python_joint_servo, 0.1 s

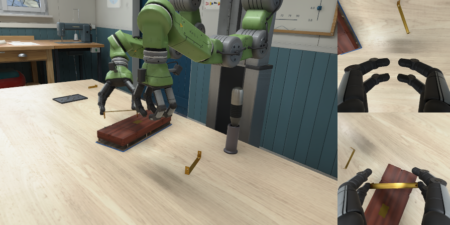R joints -12 -25 81 46 52 -92 86, 548 4 125, 32 48 -82, 71 -69 -14, 89, tips 18 -57 148, 18 49 148, -18 64 147, -18 -65 147. L joints 5 12 60 42 63 -151 -32, 580 243 171, 0 -1 -100, -1 100 -1, 16, tips 19 16 130, 18 -16 131, -18 -16 131, -18 16 130. Torso joints 691. Base. Camera 1005 799 423, -62 -72 -32, -77 64 5
right.servo_j([-0.203, -0.435, 1.420, 0.802, 0.911, -1.605, 1.500])
right.gripper.move(0.089)
right.move_thumb(0.018, -0.057, 0.148)
right.move_index(0.018, 0.049, 0.148)
right.move_middle(-0.018, 0.064, 0.147)
right.move_ring(-0.018, -0.065, 0.147)
left.servo_j([0.091, 0.211, 1.046, 0.725, 1.092, -2.630, -0.564])
left.gripper.move(0.016)
left.move_thumb(0.019, 0.016, 0.130)
left.move_index(0.018, -0.016, 0.131)
left.move_middle(-0.018, -0.016, 0.131)
left.move_ring(-0.018, 0.016, 0.130)
torso.move(0.691)
base.move(0.000, 0.000, 0.000)

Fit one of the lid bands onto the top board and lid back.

right.servo_j([-0.296, -0.502, 1.429, 0.882, 0.688, -1.548, 1.758])
right.gripper.move(0.090)
right.move_index(0.018, 0.049, 0.149)
right.move_middle(-0.018, 0.052, 0.149)
right.move_ring(-0.018, -0.054, 0.149)
left.servo_j([0.091, 0.210, 1.073, 0.698, 1.087, -2.625, -0.568])
left.gripper.move(0.015)
left.move_thumb(0.019, 0.015, 0.130)
left.move_ring(-0.018, 0.015, 0.130)
torso.move(0.687)
